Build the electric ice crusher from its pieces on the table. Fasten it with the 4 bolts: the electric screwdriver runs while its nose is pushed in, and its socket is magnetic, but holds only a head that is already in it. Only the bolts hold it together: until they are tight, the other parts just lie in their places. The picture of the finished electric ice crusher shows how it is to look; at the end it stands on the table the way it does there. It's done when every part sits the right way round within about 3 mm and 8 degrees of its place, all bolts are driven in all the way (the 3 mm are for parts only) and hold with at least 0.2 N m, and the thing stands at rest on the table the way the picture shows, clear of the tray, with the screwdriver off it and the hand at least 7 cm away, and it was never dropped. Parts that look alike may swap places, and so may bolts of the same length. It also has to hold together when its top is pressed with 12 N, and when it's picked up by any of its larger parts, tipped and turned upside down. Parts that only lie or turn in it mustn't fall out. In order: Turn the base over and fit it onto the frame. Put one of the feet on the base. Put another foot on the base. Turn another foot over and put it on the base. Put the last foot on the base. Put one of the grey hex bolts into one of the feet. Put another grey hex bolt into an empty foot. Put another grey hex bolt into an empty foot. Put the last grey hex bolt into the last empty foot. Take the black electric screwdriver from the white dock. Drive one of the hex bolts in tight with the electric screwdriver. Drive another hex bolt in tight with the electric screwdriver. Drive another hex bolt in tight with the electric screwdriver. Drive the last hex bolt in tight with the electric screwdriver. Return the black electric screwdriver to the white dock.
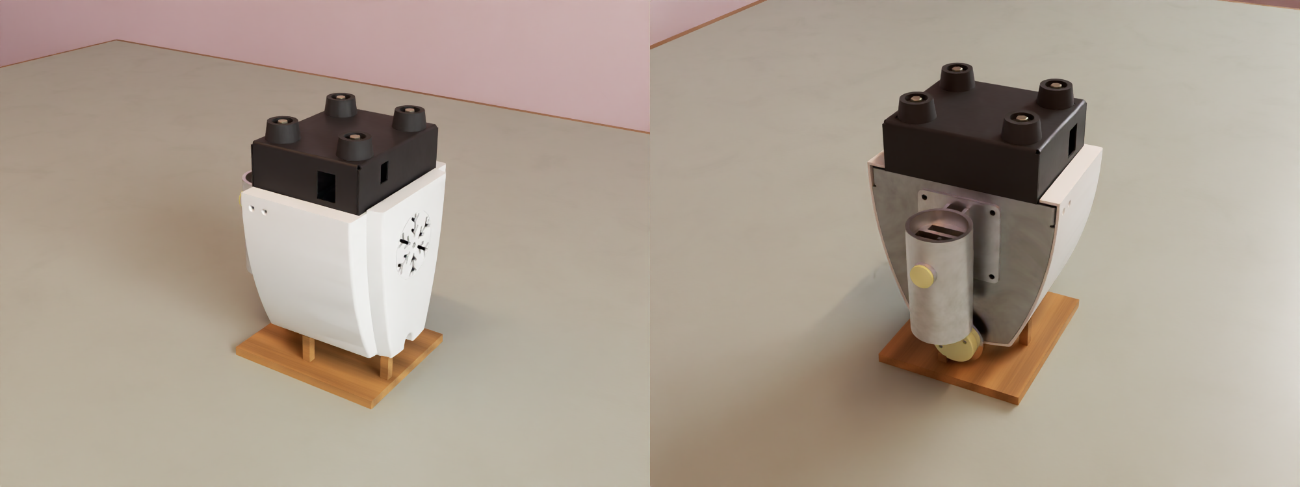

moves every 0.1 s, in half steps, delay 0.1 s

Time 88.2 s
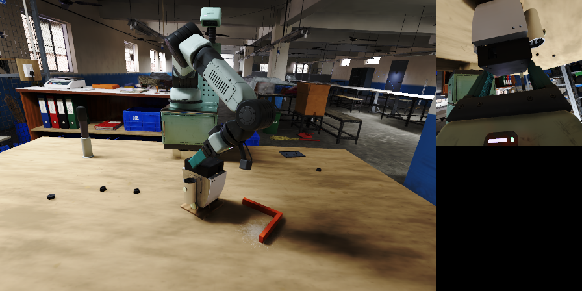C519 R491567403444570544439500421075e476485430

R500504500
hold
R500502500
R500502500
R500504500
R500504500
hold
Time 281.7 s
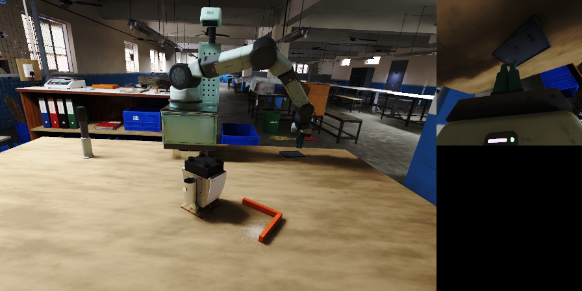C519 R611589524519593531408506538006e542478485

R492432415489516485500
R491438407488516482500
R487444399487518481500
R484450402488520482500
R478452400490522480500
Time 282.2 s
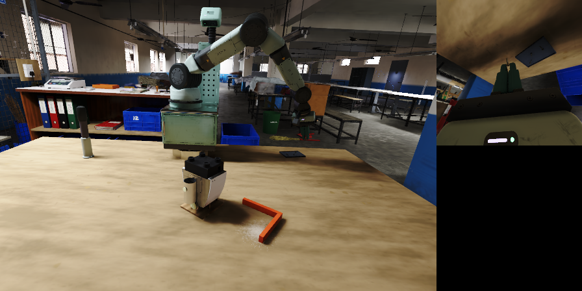C519 R609572500538591518417525549006e529459480

R476452401491522479500
R474454400491522479500
R474460402492522480500
R468460398494524478500
R463462401494524478500
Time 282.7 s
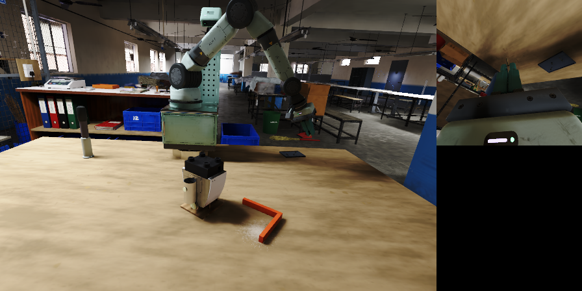C519 R602561474556583502435544562006e516449476

R454460400495524476500
R446462401496522478500
R443466405499522477500
R445468409499522477500e432494454
R446472411502522477500
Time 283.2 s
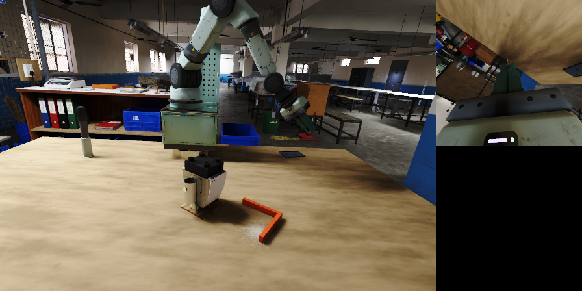C519 R589551448571569486460557572006e500444467

R443476412503520475500
R435476413504520474500
R430474420506520475500
R425470419507520473500
R425470423507518473500
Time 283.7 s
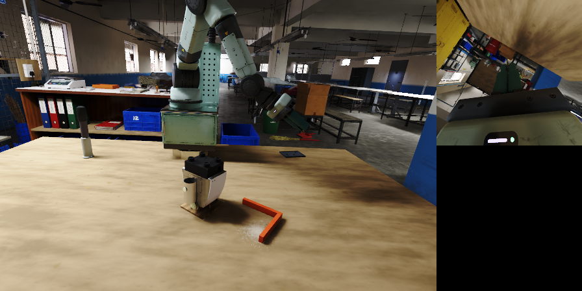C519 R572544426581552473487560579006e479445455

R421472428507516473500
R416474429508516471500
R409476434509514470500e406522476
R408478443511512468500
R406478449512512469500
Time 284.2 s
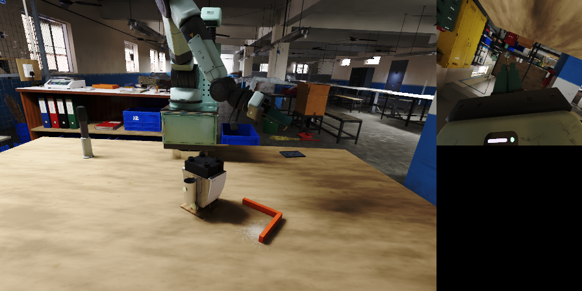C519 R551537408587533465513553584006e455451448

R405478451512510469500
R402478451513506468500
R402482454512502467500
R403482460512500467500
R403484467513496468500
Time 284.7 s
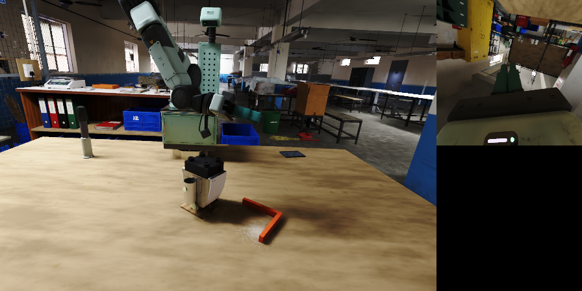C519 R525531396592512462532536588006e430460447

R406486474513490468500
R410490482513486468500
R419496489512480469500
R435500495512476474500
R450504498509472477500
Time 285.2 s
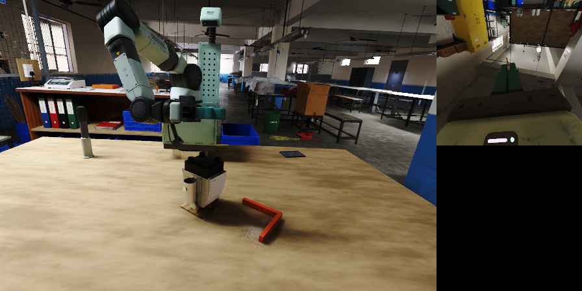C519 R502528390596489473528516595006e416472448

R460510501508470479500
R475522504507468483500
R485538507508468489500
R494558508507472493500
R497574508508478496500
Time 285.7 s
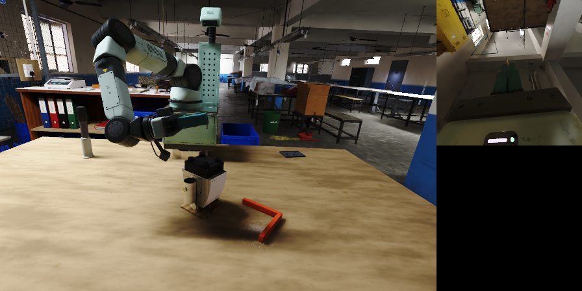C519 R494534391597476498503506600006e417489440

R501578506507484497500
R504574505506490502500
R503560502
R502542501503498502500
R500520500502498501500
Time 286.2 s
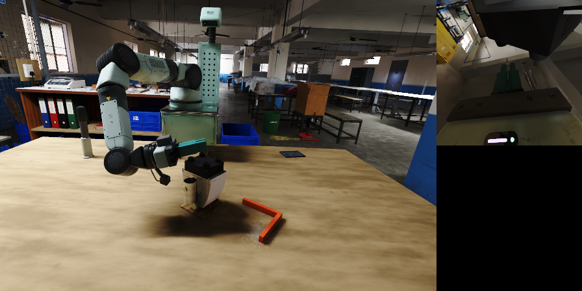C519 R494552392597476508492501600006e421503436

hold
hold
hold
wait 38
R500502500
R500506500497500500500
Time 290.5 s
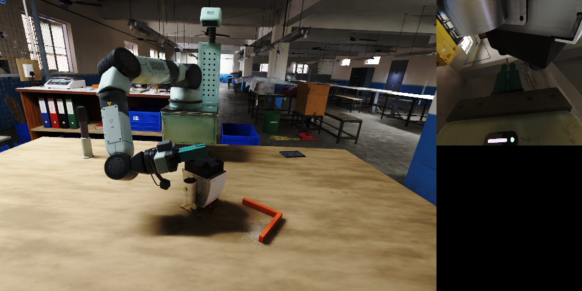C519 R494554392597476508491500600006e421504435

R502510501
R503514500497500500500
R501514498497500500500
R500510500497500500500
R500506500
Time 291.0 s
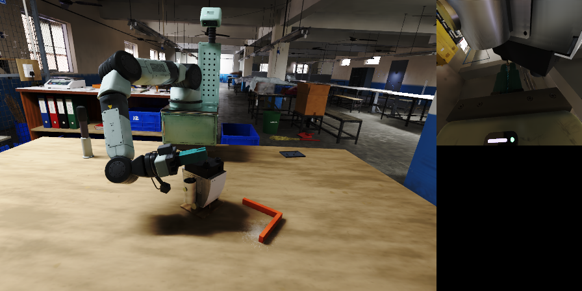C519 R495557392597477509491503600006e422506435

hold
hold
hold
Re517488493
hold
hold
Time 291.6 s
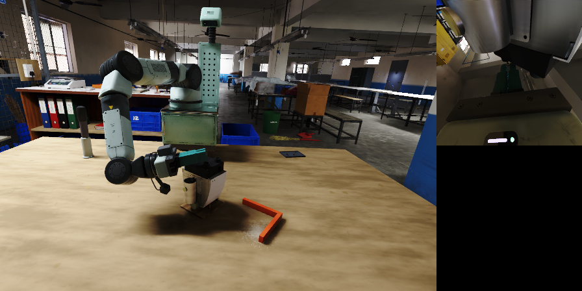C519 R495557392597477509491503600006e424505434

R500500500
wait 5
R500502500
hold
R500504500
hold
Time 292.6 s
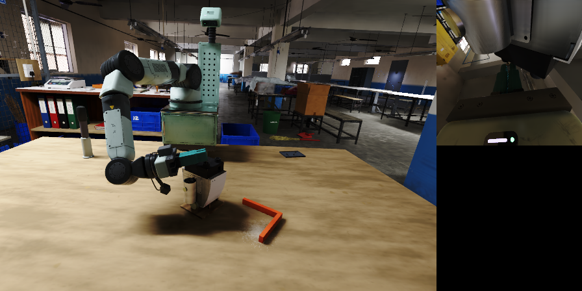C519 R495558392597477509491503600006e424506434

R500504500
hold
R500502500
R500502500
R500504500
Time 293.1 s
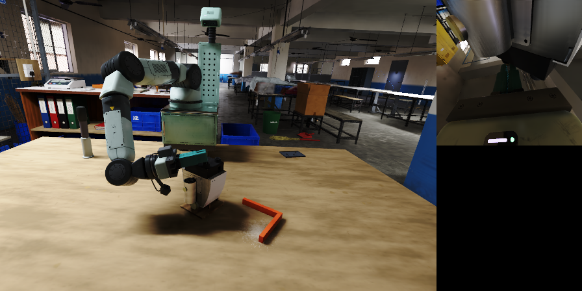C519 R495558392597477509491503600006e425506434

hold
hold
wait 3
Re532484486
hold
hold
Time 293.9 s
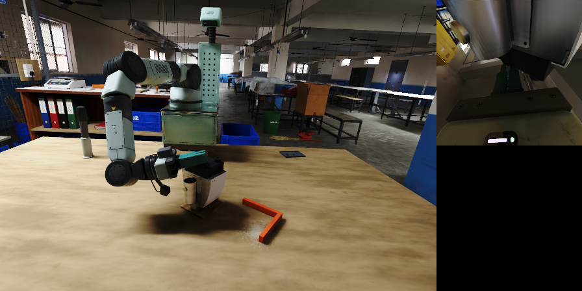C519 R495559392597477509491503600006e429505432

hold
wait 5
R500502500
R500504500
R500504500
hold
